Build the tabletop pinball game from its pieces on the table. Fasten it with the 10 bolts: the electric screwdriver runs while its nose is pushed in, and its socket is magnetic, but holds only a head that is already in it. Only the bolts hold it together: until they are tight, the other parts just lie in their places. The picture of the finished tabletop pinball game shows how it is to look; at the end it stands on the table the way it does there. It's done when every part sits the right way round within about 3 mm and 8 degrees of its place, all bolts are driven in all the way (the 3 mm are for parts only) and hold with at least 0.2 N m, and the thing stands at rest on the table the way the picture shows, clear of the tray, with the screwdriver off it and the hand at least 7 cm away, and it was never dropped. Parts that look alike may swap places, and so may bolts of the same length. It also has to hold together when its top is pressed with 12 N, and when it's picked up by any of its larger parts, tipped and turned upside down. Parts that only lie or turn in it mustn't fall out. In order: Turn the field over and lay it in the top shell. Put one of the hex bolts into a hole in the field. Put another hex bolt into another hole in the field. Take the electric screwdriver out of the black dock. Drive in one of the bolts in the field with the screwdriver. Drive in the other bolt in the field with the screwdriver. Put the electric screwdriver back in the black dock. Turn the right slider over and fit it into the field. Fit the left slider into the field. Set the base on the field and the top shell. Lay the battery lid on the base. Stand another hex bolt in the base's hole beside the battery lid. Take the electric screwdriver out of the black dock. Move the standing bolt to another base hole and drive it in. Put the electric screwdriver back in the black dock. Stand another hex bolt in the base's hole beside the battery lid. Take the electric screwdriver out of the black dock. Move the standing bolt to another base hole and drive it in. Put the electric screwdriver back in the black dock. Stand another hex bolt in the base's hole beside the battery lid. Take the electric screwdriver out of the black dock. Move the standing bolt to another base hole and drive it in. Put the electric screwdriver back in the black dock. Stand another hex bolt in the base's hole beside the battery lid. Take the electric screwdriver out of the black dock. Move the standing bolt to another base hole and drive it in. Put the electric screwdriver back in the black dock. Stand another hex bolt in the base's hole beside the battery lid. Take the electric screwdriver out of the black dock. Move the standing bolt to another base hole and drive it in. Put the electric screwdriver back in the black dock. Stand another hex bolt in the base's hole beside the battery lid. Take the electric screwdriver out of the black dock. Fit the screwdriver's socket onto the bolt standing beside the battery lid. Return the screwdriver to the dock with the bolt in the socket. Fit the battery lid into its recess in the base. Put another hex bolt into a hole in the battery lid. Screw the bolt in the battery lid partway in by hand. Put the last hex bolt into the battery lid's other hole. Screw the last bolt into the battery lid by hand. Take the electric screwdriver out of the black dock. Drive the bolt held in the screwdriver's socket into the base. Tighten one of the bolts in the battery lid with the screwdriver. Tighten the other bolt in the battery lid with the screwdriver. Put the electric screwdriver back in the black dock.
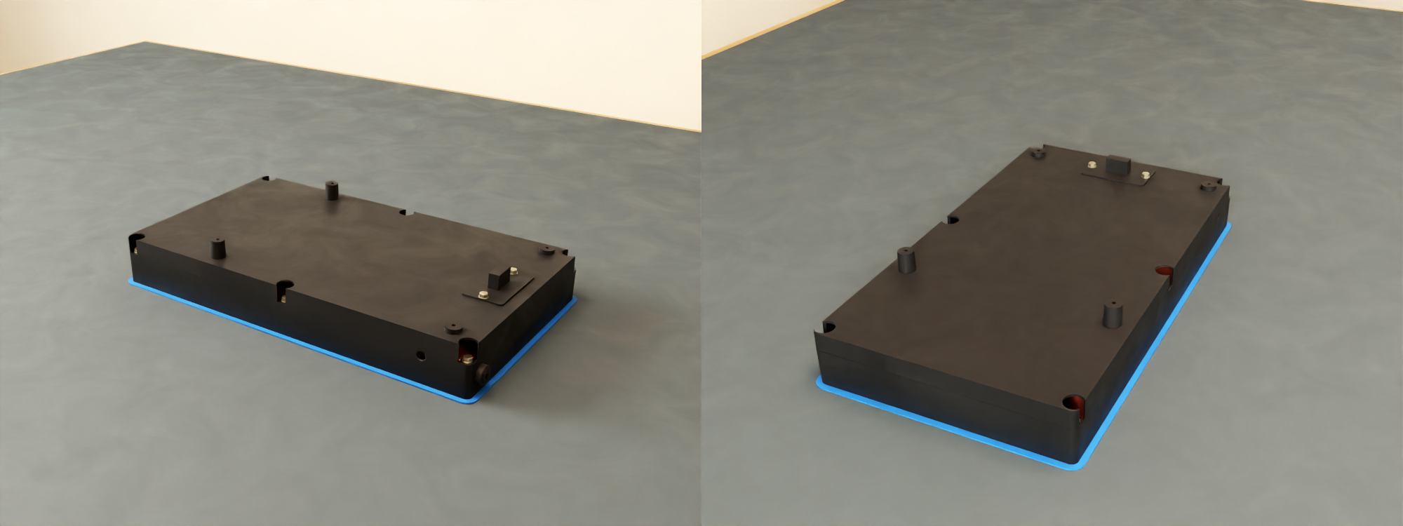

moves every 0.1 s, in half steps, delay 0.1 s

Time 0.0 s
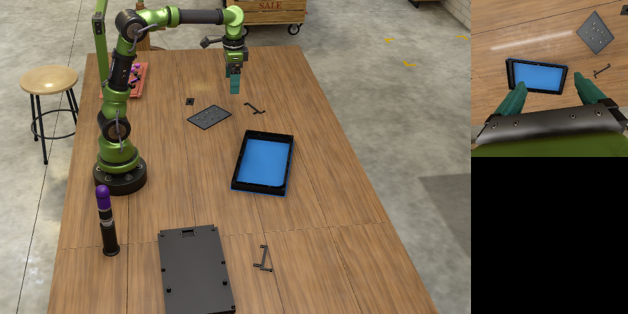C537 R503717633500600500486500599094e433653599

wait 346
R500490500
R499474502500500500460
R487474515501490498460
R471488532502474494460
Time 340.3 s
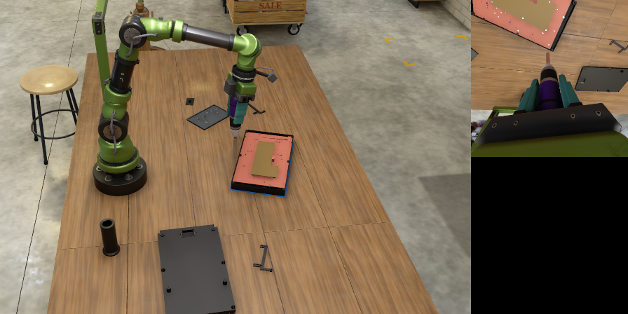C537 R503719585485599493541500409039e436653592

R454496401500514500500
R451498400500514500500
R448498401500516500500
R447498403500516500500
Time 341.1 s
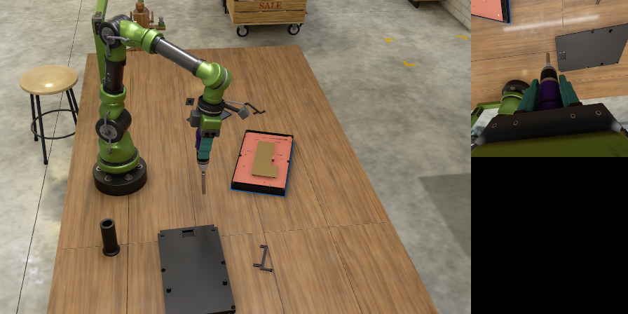C537 R481719543483599497519500402039e426651587

R434500418500516500500
R428502424499516502500
R419500432499516502500
R414498442498516499500
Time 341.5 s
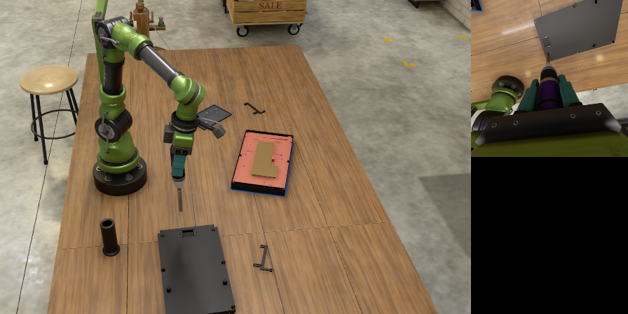C537 R465719525483598499507500400039e425651584

R410494454498516499500
R404494465500516500500
R399496474500514500500
R402496483499512502500
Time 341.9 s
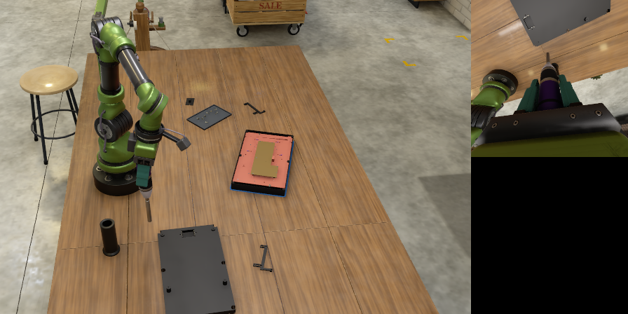C537 R444719516483599501495500400039e420651584

R411496490499510502500
R423498496500508500500
R441500502
R454500504
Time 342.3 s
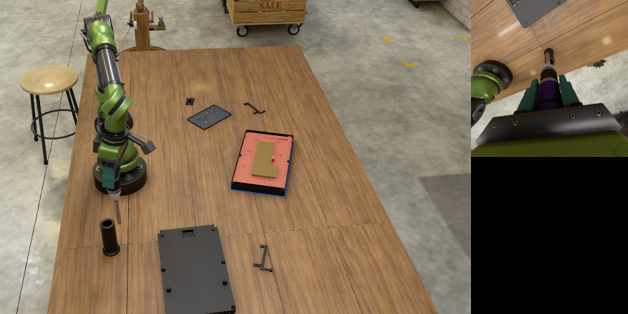C537 R426719514484599502488500401039e414650586

R467500504
R480498502
hold
R500498500
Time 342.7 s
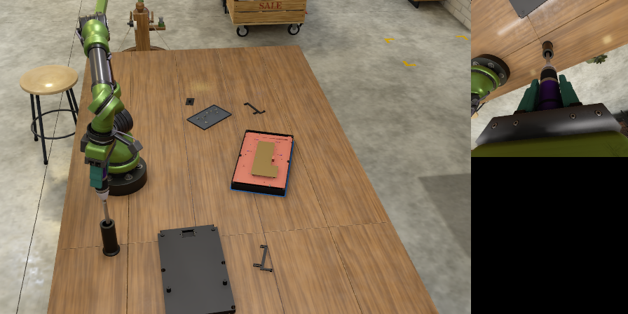C537 R419719514483599502488500401039e411650588

hold
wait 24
R498502499
R496516499
R496530499
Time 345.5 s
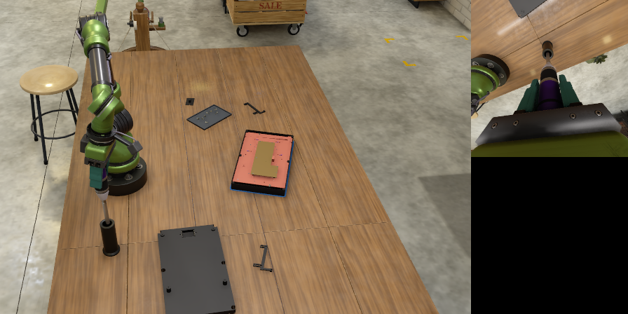C537 R419720514483599502488500401039e411650588

R498536499
R500540500499500502500
R500552500
R502562501
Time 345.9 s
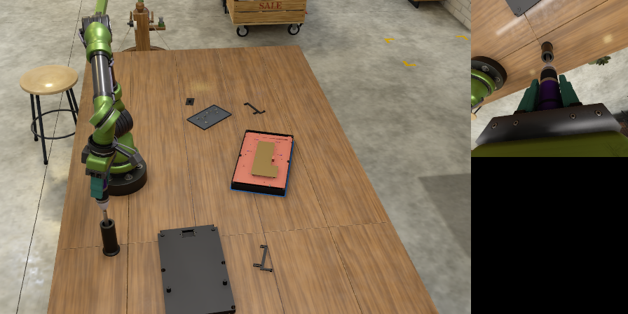C537 R419729514483598502488499401039e413650587

R500558500
R500546500
R500534500
R500522500
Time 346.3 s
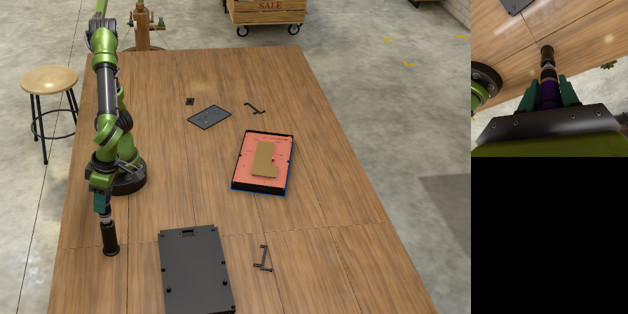C537 R419741514482598502488500401039e418651583

R499514502
R500508500
hold
hold
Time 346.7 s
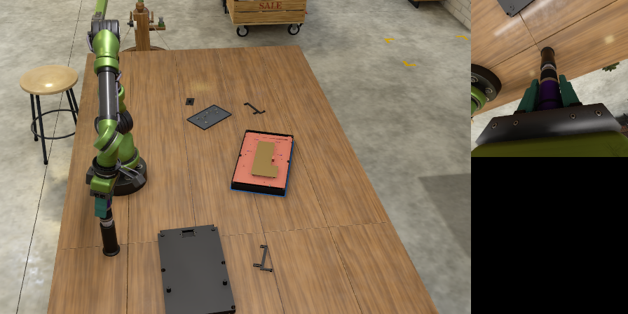C537 R419744514483599502488500401039e419651582

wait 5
R498502499500500500521
hold
hold
hold
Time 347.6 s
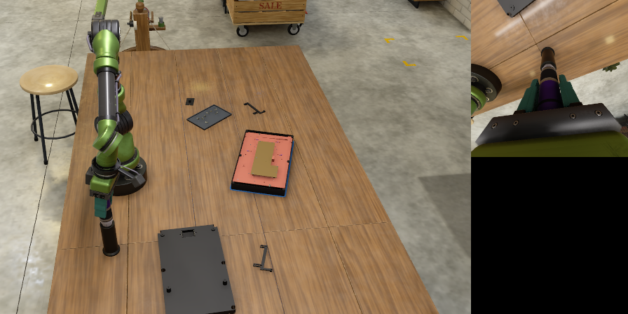C537 R419744514484599502488500401039e419651581

hold
hold
hold
hold
hold
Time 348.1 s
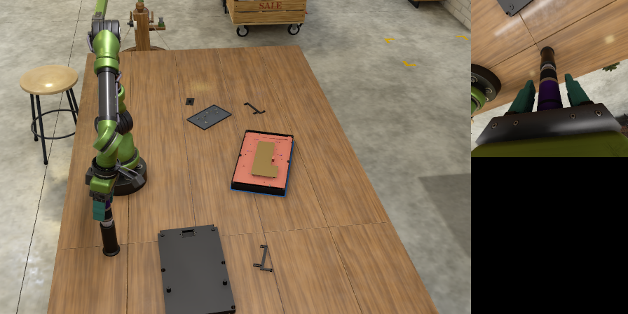C537 R419744514483599502488500401060e420651581

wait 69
R504492499
R511480499
R520464498
R528448497
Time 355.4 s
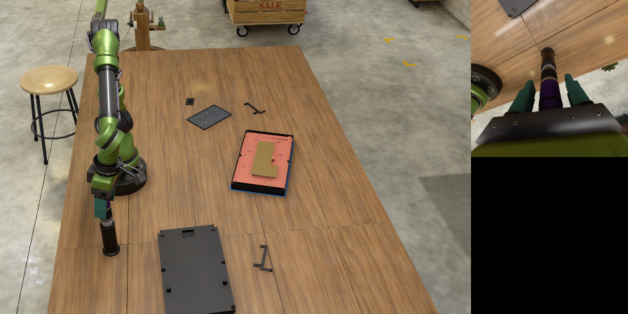C537 R421741514483599502488500401060e419651582

R537432495
R548420495500500500460
R564438491
R581474489501502498500
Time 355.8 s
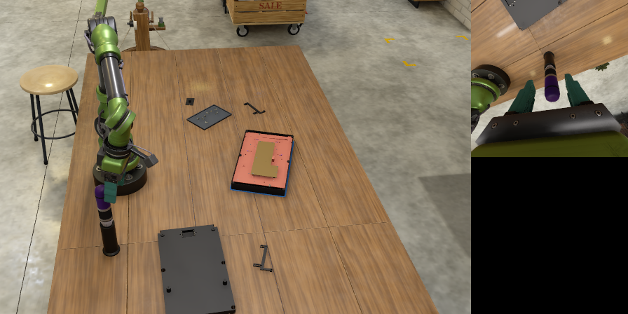C537 R430726513483599501488499401060e417651584

R593512486501502496500
R595534485500502494500
R597542485498502493500
R600544484
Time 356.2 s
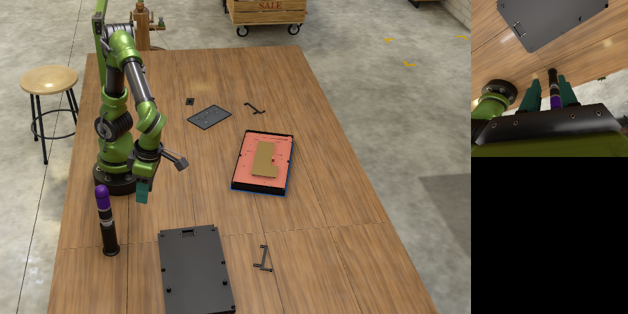C537 R450729510486599502486500401029e427652579

R600540484497502495500
R601534487498502493500
R602528485498502493500e552528469
R602522483498502493500
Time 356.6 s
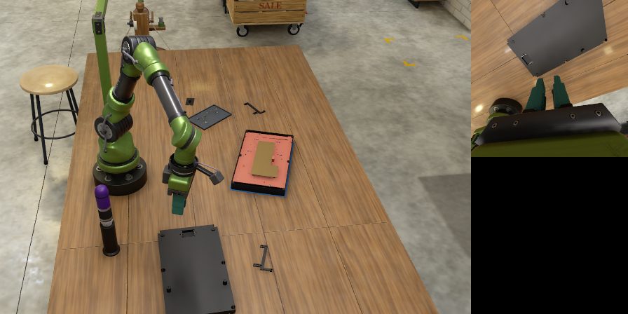C537 R472737507489599502485500401020e441657573

R603514481498502493500
R605508480500502494500
R605510480500502494500
R601520480498502493500
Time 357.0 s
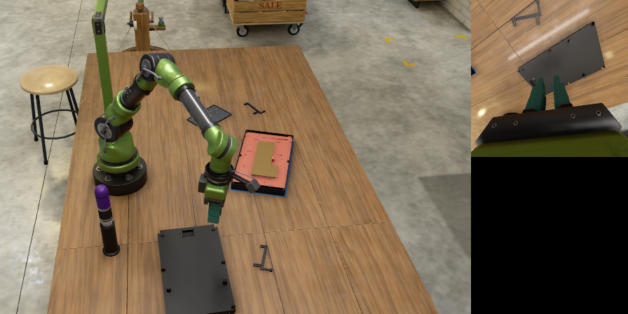C537 R495740503493600502483501401020e454666566

R596536483498502493500
R589552485498502493500
R580566488
R566578490497502495500
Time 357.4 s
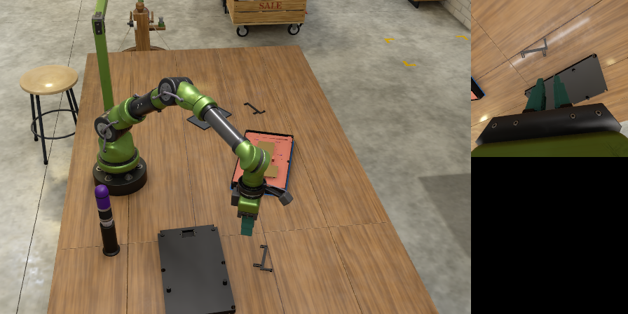C537 R516748501497600501482501402020e466679559

R553582492
R540576492499500496500
R528566492
R518556495
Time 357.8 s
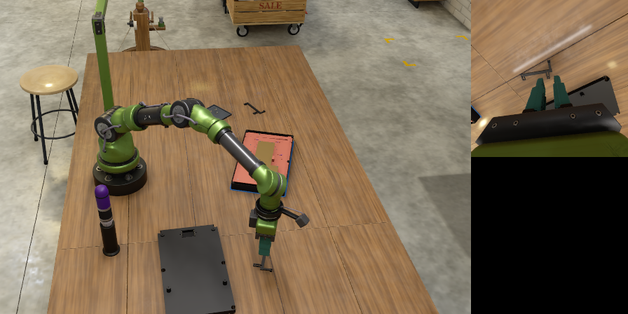C537 R527765499499600501482501402020e474693554

R511544497
R503532497
R499518497
hold
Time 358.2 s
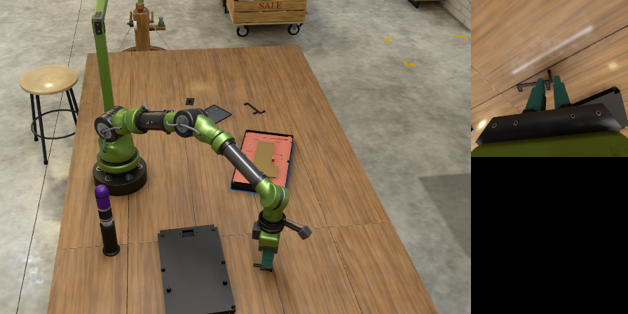C537 R529774499500600501482501402020e476699553

hold
hold
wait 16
R504502499500500500496
R516510497
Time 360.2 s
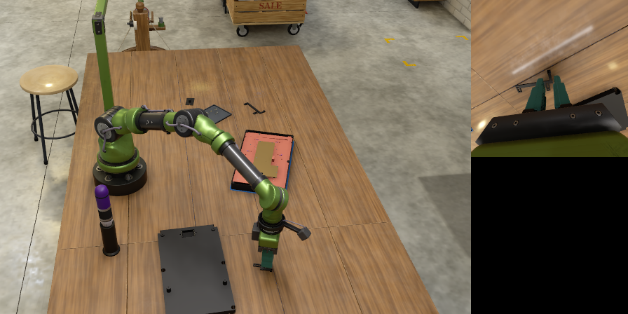C537 R529774499500600500482500402020e476699553

R526518492
R530524491500502500506
R525526493
R511522497
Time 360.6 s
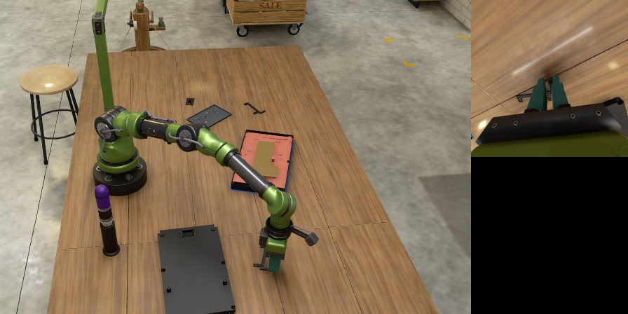C537 R534779497500600501481501402016e477709550

R500516500
R497512501
hold
R500502500
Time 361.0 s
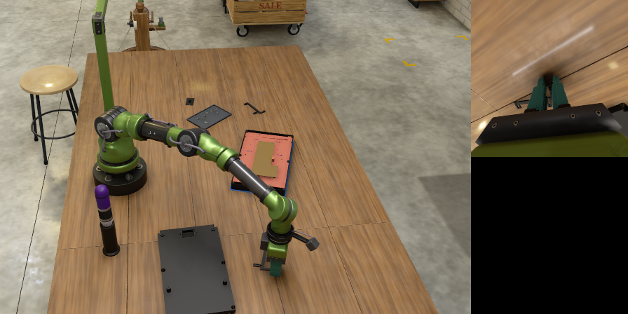C537 R534782497500600501481501402016e478712549

hold
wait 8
R498502499
hold
hold
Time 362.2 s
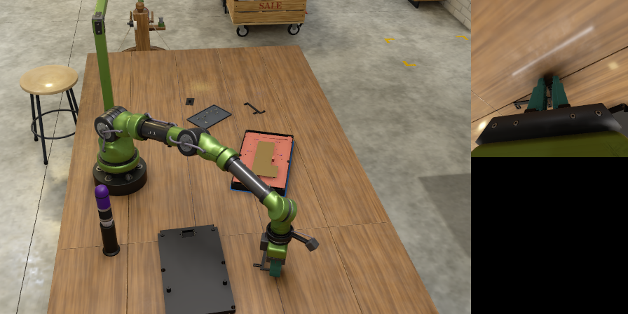C537 R534782497500600501481501402016e478712549

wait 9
R499502502
R499504502
R499504502500500500500
hold
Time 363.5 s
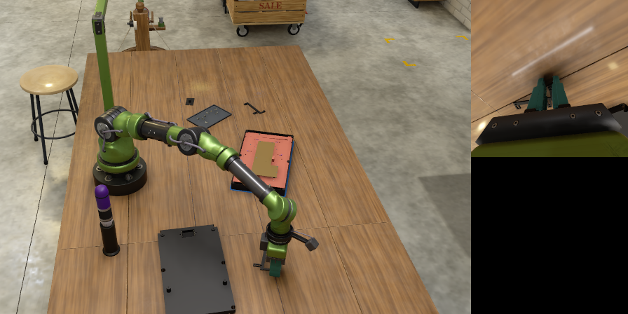C537 R534782497500600500481500402016e478712549

hold
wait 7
R497504501
hold
hold
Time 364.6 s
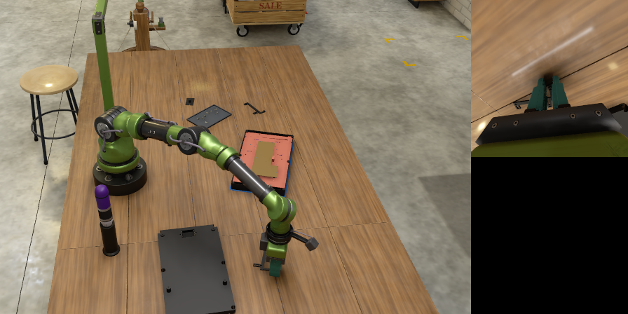C537 R534782497500600500481500402016e478711549

hold
hold
hold
hold
hold
hold
hold
hold
R498502499
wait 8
R498502499500500500497
hold
hold
hold
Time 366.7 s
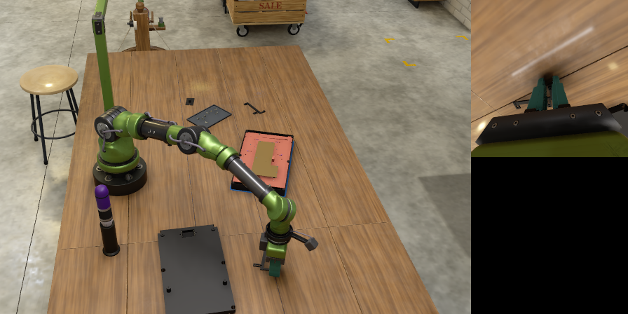C537 R534782497500600500481500402014e478711549

R500502500500500500497
hold
R500502500500500500497
hold
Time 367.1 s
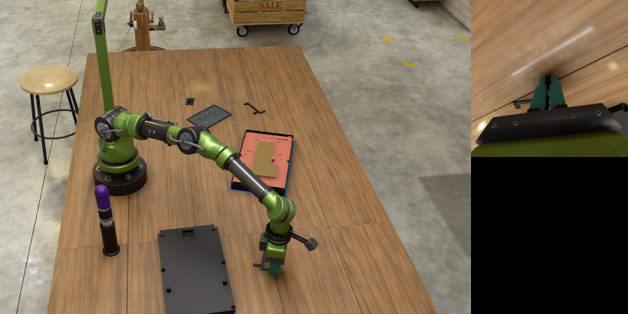C537 R534782497500600500481500402010e478711549

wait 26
R500500500
R500488500
R501472503501498498500
R505452510498492493500
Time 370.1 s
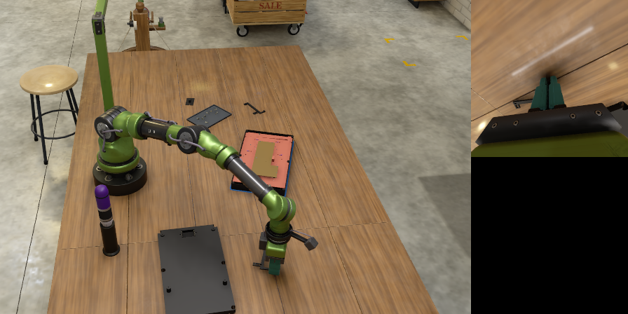C537 R534781497500600500481500402008e478710549

R507442523498486487500
R509438537497476476500
R512442548498466466500
R514452555500462462500
